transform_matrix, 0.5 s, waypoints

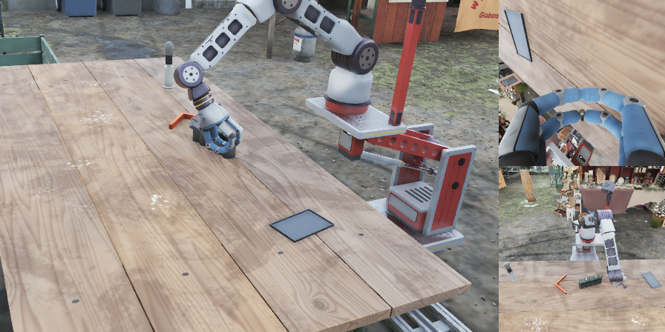R 858 206 853, -41 38 -83, 37 -76 -54, 0, tips 18 -6 130, 18 6 129, -18 11 131, -18 -11 131. Base. Camera 1531 1578 1544, -43 -79 -44, -89 44 7
matrix: 0.830 0.374 -0.414 0.858 0.532 -0.756 0.381 0.206 -0.170 -0.537 -0.827 0.853; gripper: 0.000; thumb: 0.018 -0.006 0.130; index: 0.018 0.006 0.129; middle: -0.018 0.011 0.131; ring: -0.018 -0.011 0.131
base: 0.000 0.000 0.000

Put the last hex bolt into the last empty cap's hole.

matrix: 0.729 0.598 -0.333 0.848 0.610 -0.347 0.712 0.102 0.310 -0.722 -0.618 0.880; thumb: 0.018 -0.005 0.129; index: 0.018 0.003 0.128; middle: -0.018 0.004 0.128; ring: -0.018 -0.003 0.127
